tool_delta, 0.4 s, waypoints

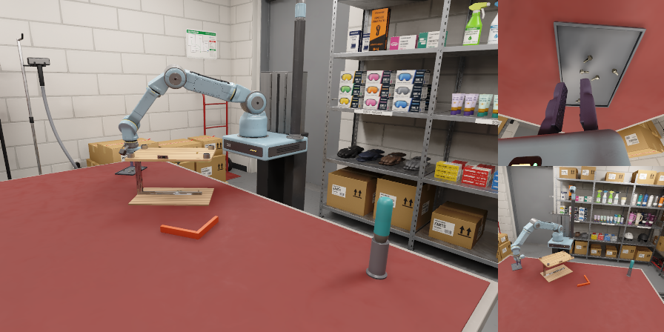R -576 411 1558, 0 100 2, -99 0 -11, 20. Base. Camera 450, 0 26 97, 100 -1 0

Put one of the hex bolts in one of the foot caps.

R509554506498495443500 B500500500
